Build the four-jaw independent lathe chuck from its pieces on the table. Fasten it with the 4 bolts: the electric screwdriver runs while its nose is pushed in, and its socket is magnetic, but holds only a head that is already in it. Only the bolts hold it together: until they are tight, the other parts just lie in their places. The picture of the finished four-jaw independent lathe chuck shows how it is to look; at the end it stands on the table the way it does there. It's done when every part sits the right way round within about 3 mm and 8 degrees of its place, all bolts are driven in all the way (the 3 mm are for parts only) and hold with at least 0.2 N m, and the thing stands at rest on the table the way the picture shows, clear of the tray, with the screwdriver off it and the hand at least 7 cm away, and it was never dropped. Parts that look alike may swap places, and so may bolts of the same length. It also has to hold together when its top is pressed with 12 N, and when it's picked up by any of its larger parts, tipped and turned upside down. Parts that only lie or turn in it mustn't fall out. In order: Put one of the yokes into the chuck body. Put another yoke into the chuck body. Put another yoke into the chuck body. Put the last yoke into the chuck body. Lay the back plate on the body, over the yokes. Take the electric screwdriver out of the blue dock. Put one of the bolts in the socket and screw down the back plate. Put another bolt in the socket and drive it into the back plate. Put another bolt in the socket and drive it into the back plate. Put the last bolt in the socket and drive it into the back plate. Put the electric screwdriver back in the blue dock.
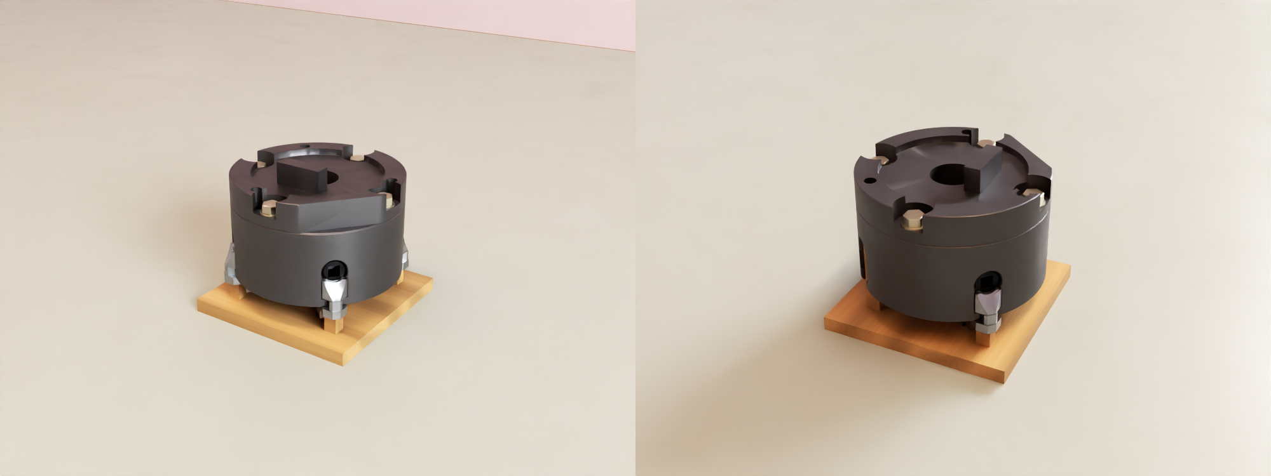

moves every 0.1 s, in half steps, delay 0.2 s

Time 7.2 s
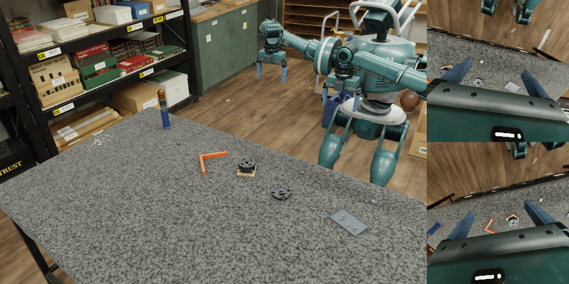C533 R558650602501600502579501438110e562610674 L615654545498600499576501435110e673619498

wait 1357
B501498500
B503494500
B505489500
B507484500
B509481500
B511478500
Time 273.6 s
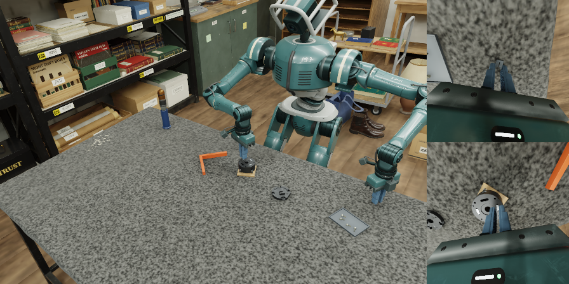C533 R518714543499600498444501583010e489667611 L638719477500600498594501535013e691641526

R508466499489436493500 L436432537514488516500
R506470499487434493500 L425442542516486516500
R508472499485436492500 L419452546515486514500
R508472499483436494500 L416460549515488514500e480510482
R508474499480434496500 L412462551517488514500
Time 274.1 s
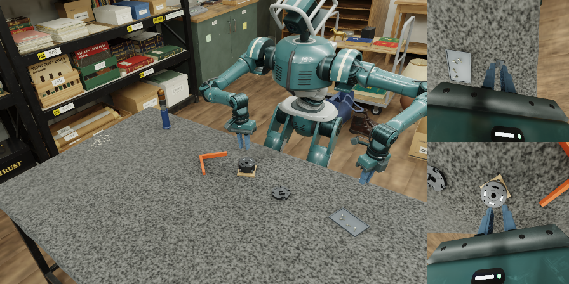C533 R521702542509599490410512543020e485661614 L624701485488599508589507545013e691639526

R510476499480436498500 L410464551517488514500
R510478501478436500500 L410468553517488514500
R510480501476436499500 L410470553515488514500e465518474
R510482499476438499500 L410476553517488514500
R510484499476438501500 L410480551517488514500
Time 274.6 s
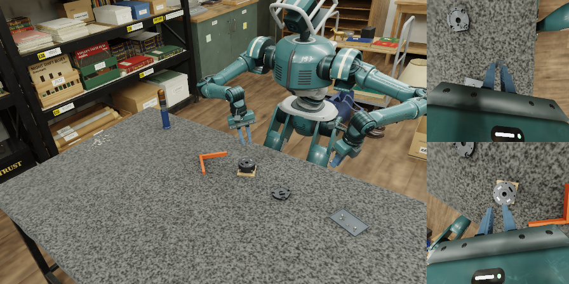C533 R524695541521596481404517480020e482659618 L600690499474595520582511556013e684644520

R510484499474438503500 L412484553517488514500
R512486499472440503500 L412484555517490512500
R510486499469440505500 L412488555519490512500
R510488499469440507500 L410492555519488512500
R510488499467442509500 L411496557519488512500
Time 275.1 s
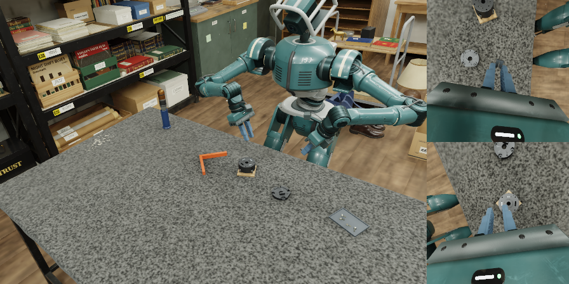C533 R528690541532591475428506431020e480660622 L578686512462588529574511566013e671651513

R510488497465442508500 L411500557519490512500
R510490497465442508500 L418508552517492512500
R510490497465444510500 L427514545515492510500
R512492497463446512500 L446518532512494505500
R512494497461446512500 L468518519
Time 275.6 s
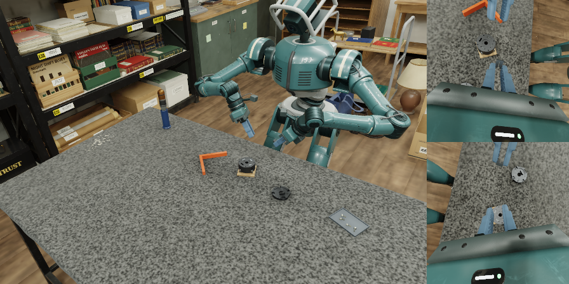C533 R533686541543584467483472406020e478661626 L552685528448575540566505575013e654660509

R512494497460448514500 L485512508
R515496496458448514500
R515500496458450516500
R515502494458452516500
R515506492466464513500 L500500500
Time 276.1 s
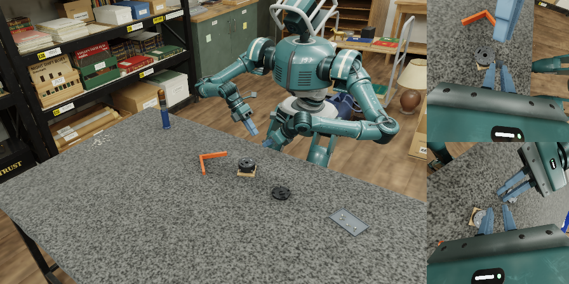C533 R537684541552576461533440427020e479665629 L543689533446572543564503577013e647664509

R517510492481480506500
R513508495494492503500
hold
R500500500500500500500
hold
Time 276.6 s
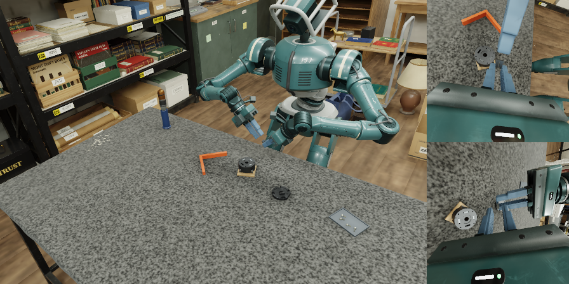C533 R540685540556571458556430456020e480668630 L543689533446572543564503577013e647664509

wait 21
R500502498500500500494
R503506494
R507512493500500498494
R511514491
R513514491
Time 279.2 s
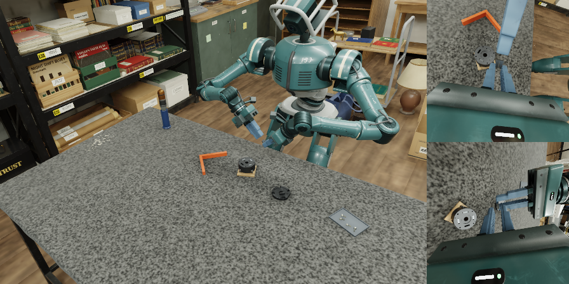C533 R541686539556571458556430456014e480668630 L543689533446572543564503577013e647664509

R511510493
R506508497
hold
hold
R500498500500500498487
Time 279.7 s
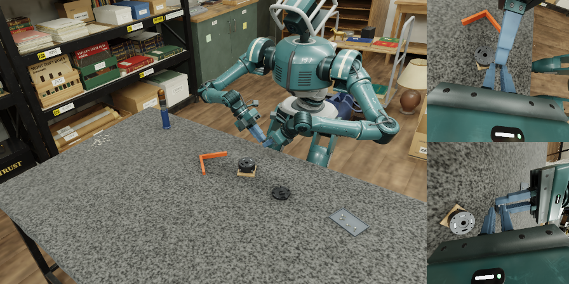C533 R543689537557571458555429456012e482670628 L543689533446572543564503577013e647664509

hold
hold
hold
hold
hold
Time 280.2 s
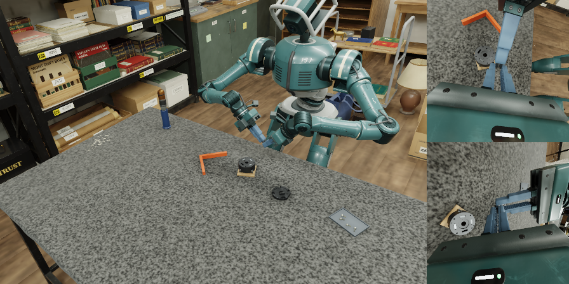C533 R544689537557570458555429456004e482670628 L543689533445572543564503577013e647664509

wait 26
L500500500500500500514
hold
L500500500500500502507
L500498498
L505494494
L513484489
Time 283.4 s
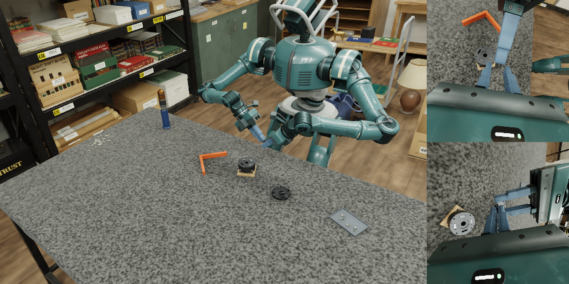C533 R544689537558570458555429456004e482670628 L543689533445572543564503577027e647665509

R498498502 L520474478496500496511
R491492505 L528472461491500489500
R483488510504504500500 L530484441482500478518
R472492513514518499500 L531506419472500463500
R466502513526534497500 L526530406465500454515
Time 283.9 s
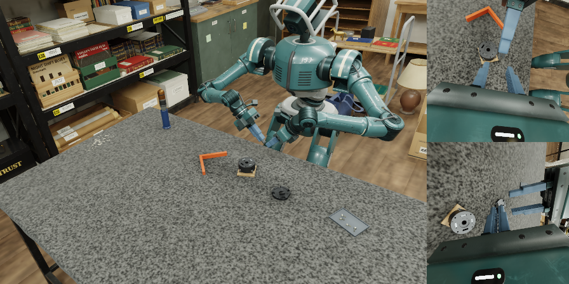C533 R542688538557570458555429455004e481670629 L549683526449577539564503577042e650661508

R467510509532546497500 L520552406463500454500
R469514505532552497500 L513568413464500456515e442480494
R474516501530556497500 L510580429468500460500
R476518497528556497500 L508586447473500469514
R479520494528558497500 L504588464480500478500
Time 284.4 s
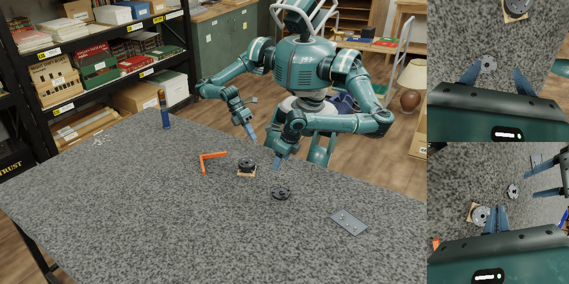C533 R533690540543580458529444422004e479666630 L553695503486598511565501576072e638652505

R479522492524560497500 L500578478487500487515
R479524492520560498500e510508479 L497556490
R479524492518560498500 L498532498
R479526492516562498500 L500514500
R481528492514562499500
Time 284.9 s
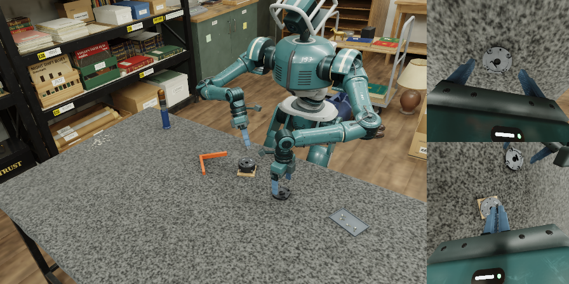C533 R527696537522589460478465409004e480665626 L554714496501600499565501576096e629657506

R483530492512562501500
R483534492510562501500
R487538493506560501500
R488538497504552500500
R492534497500530502500
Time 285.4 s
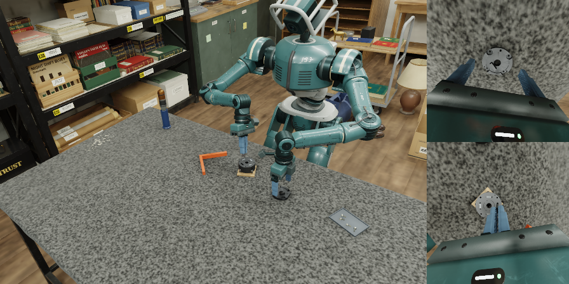C533 R521704534501593464433474430004e484668620 L554715496500600498565501576096e629658507

R496526498500510502500
R500514500
hold
hold
hold
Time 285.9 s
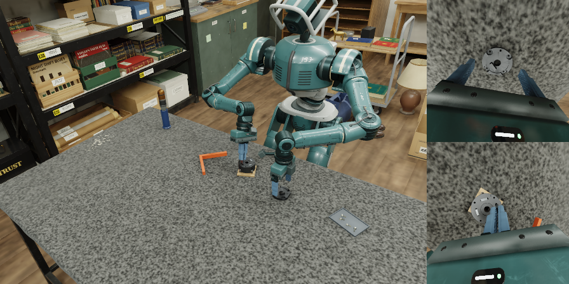C533 R518712533491594466418474449004e487672618 L554715496500600498565501576096e629658507

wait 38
L500500500500500498490
R500502500500500498500 L500506500
R498504500 L498514500500500500490
R498506500498498498500 L498524500
R500506500 L500532498
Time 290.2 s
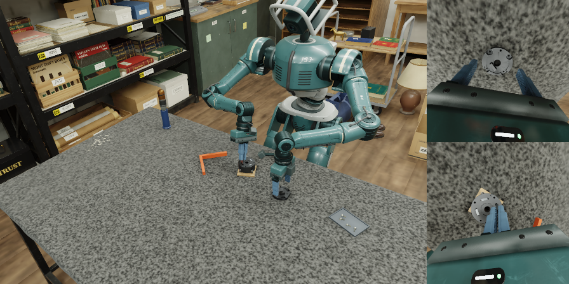C533 R518712533492594466418474448004e487672618 L554715496501600499565500576086e628658507

L500530498
R502502502 L500522500
R502502504 L500512500
R502502502 L500504500500500500460
R502502500505500494500 L500500500500500500460
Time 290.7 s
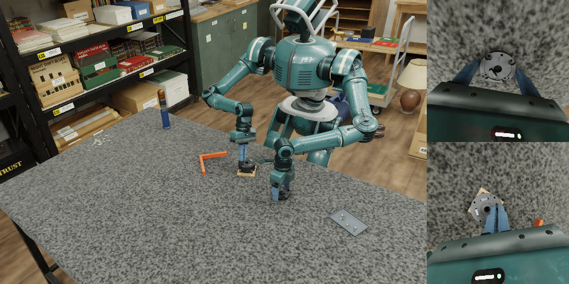C533 R518713533493594466418475448004e487672619 L553722496501600499565500576084e628661508

R500502500509500487500 L500500500500500500460
R498500500512500483500 L500500500500500500490
R498502500512500479500 L500500500498498500490
R498502500514500481500 L500500500498498500490
R496504500516500484500 L500500500500500500500
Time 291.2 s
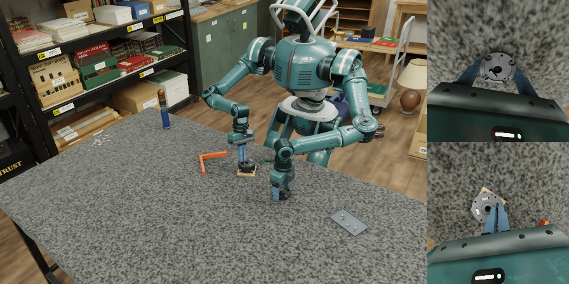C533 R518713534503596472416487447004e487672618 L553723496501600499565500576074e628661508

R498504500517500494500
R498502500517500506500
R500502500519500510500
R500504500519502512500
R500504498515502512500
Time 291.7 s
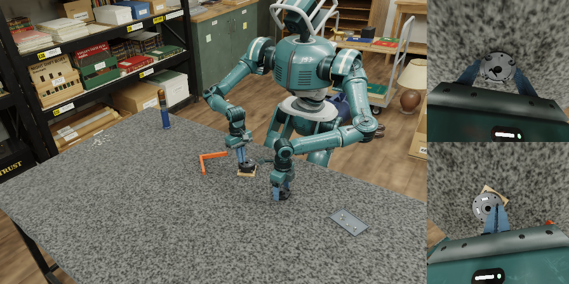C533 R518714534510598485416501446004e489670613 L553723496501600498564501576074e628661508

R500504498513500509500
hold
hold
R498500500500500500500
hold
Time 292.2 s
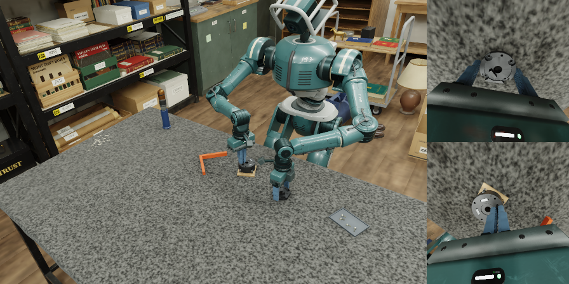C533 R518715533502600498416501446004e493667606 L553723496501600498564501576074e628661508

hold
hold
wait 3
R500502500
R500506500
R500508500
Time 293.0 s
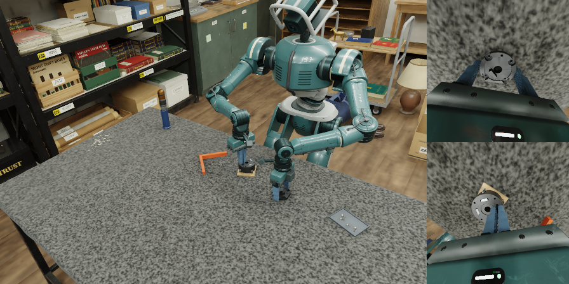C533 R518715533503600498416501446004e493667606 L553723496501600498564501576074e628661508

hold
R498502500500500500515
R500500500500500500507
R500500500
hold
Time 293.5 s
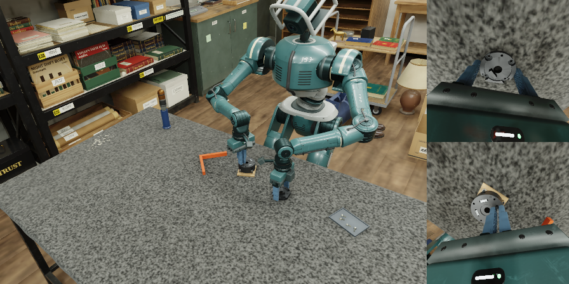C533 R518716533502600498415501447011e493667606 L553723496501600498565501576074e628661508

R500500500500500500489
hold
hold
hold
R500502500
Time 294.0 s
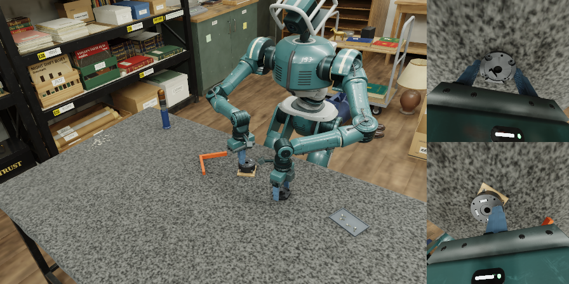C533 R518716533502600498415501447000e493667606 L553723496501600498565501576074e628661508

R500504500
R500506500500500502500
R500508500
R500506500
R500504500
hold
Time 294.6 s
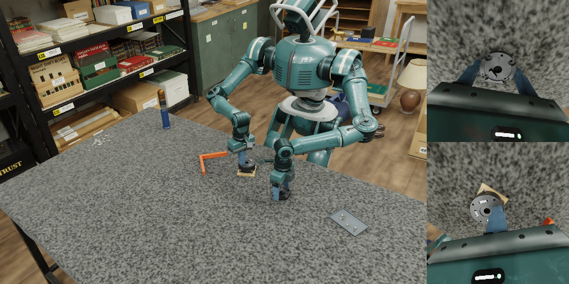C533 R518718533502600498415500447000e493668606 L553723496501600498565501576074e628661508

hold
hold
hold
hold
hold
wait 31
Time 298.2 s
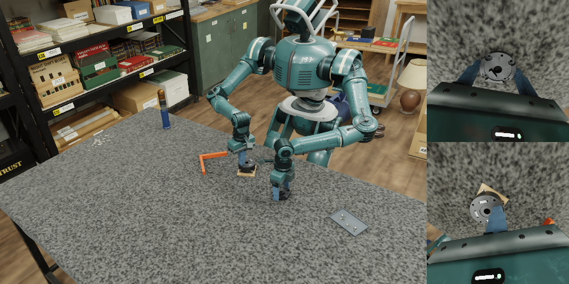C533 R518718533501600498415500447000e493668606 L553723496501600498564501576074e628661508

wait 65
R500494500 L498492500
R500482500500500500514 L498482500
R483468504500496500510 L496460504
R459462510500488500517e481484512 L495438508500502500500
R437458523500480500500 L484424520500508500500
R424458538500472500518 L470422537500512500500
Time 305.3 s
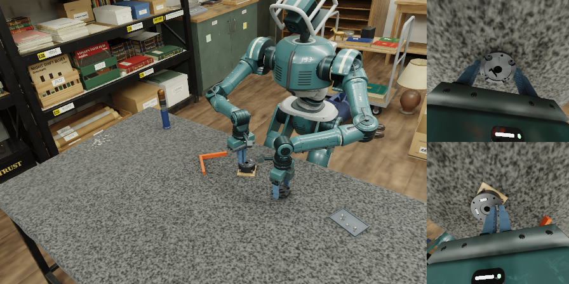C533 R517714534501600498416500446011e492666606 L553719496501600498565501576074e628659507

R419458548500470500500 L458428552500514500500
R420460554500470500511e453464559 L451440563500516500500
R423462558500470500500 L448454571500518500500
R425462562502472500511e461464564 L448466575500518500500
R425462564502474500500 L443480578500518500500
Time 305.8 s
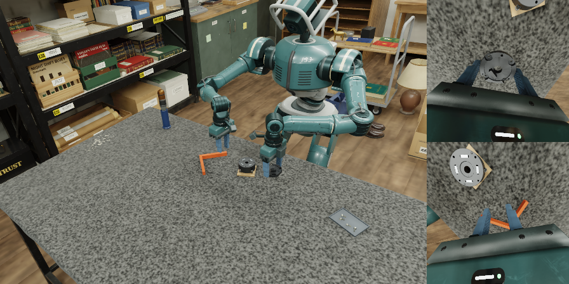C533 R499704543502600498430500428034e481658619 L545701506501600498572501570074e620652507

R429464567500474500511 L439494580500518500500
R430466569500474500500 L442510574500518500500
R430468571502474500506 L451526565500516500500
R434468573502474500500 L465534543502512500500
R436468576500476500500 L482530520
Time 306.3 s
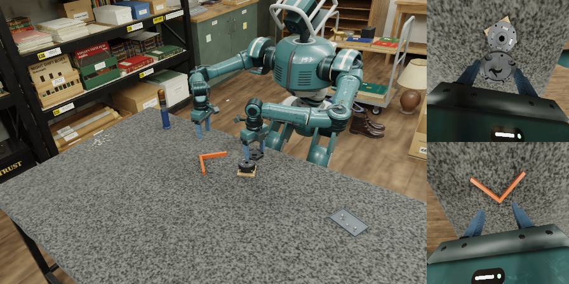C533 R477692563502600499454500411059e472650638 L528696529501600498584501555074e602651513

R435468578500476500500 L495520508500500502500
R433466577500474500500
R435466578500474500500
R440468576502476500500
R441470582502476500500
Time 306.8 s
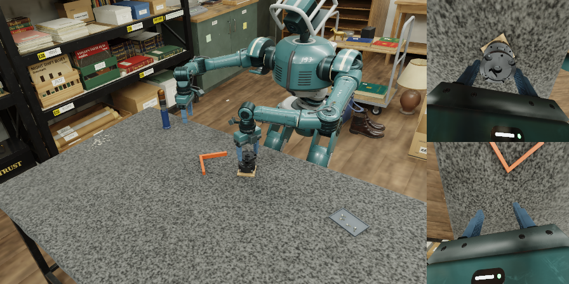C533 R458683584502600499477500403064e470645657 L523703535500600498586501551074e597654517

R443472586500476500500
R445472587500476500500
R447474587502476500500
R447474585502478502500
R447474587500478502500
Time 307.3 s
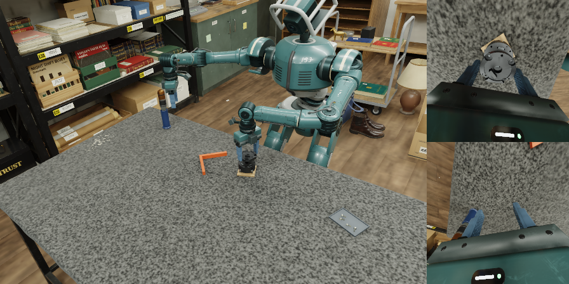C533 R442675608502600500500500400064e472640672 L523703535500600498586501551074e597654517

R450478591500476500500
R454484590500476500500
R459492586502482500500
R461498584502490500500
R471506565
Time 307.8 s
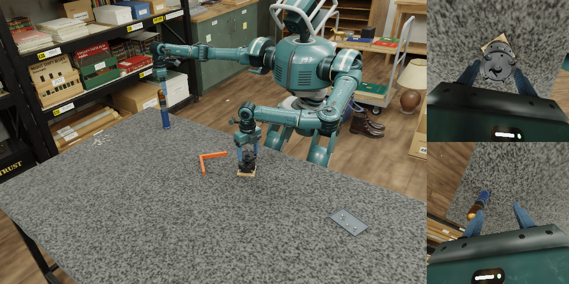C533 R429669630502600500520500402064e476636683 L523703535500600498586501551074e597654517

R484514540
R494514515
R498508504
R500502500
hold
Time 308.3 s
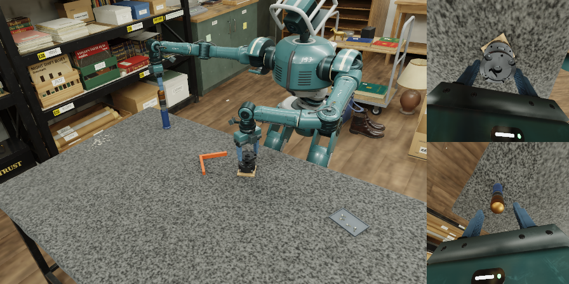C533 R422671647502600501527500404064e478635688 L523703535500600498586501551074e597654517

hold
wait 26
R500500500500498500496
R498508500 L498506504
R496522502500500500491 L495516508
R494536501 L493524509500502498500
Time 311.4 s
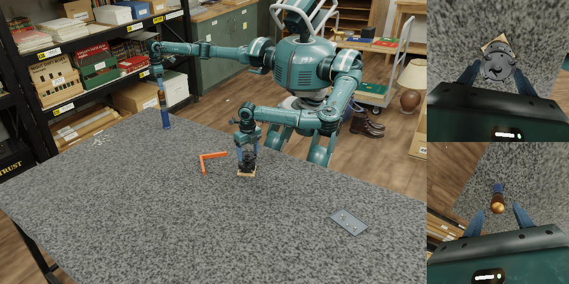C533 R421671647502600501527501404060e478636688 L523703535500600498586501551074e597654517

R494544501500500500494 L493528509
R498548500 L495524508
R500548500 L500516502
R500546500 L502508498
R500546500
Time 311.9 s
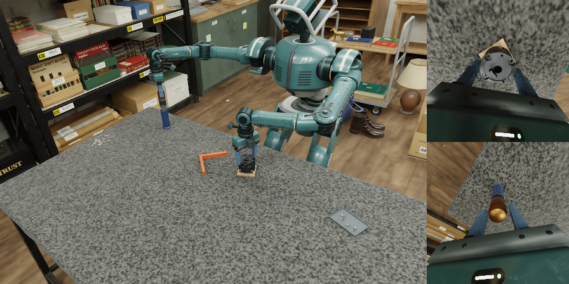C533 R420682647502600502527501404047e479637689 L521710537501600498587500550074e595657519

R500540500 L500500500
R500532500 L500500502
R502520500
R502506500500500500460 L498498502
R500500500500500500460 L498498500
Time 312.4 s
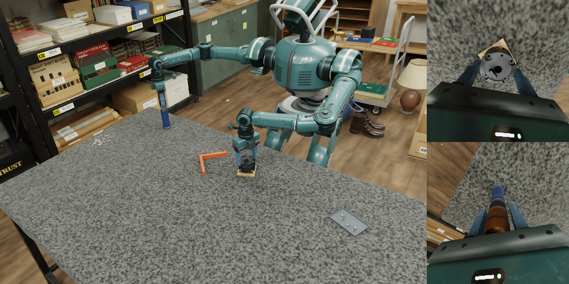C533 R420693647502600502527501404047e479638690 L522711537501600498587500550074e595657519

R500500500500500500460 L500498498
R500500500500500500461 L502498500
R500500500 L502500502
hold
L500500504
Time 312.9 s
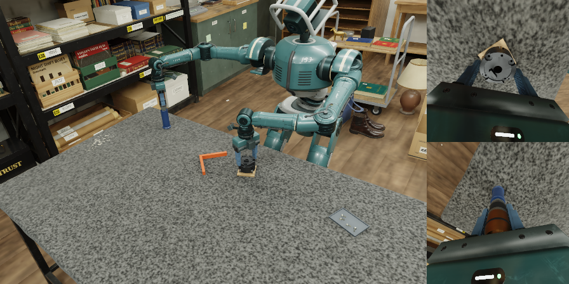C533 R420693647502600502527501404037e480638691 L522711537501600498587500550074e595657519

L498500502
L498502500
hold
L500502500
hold
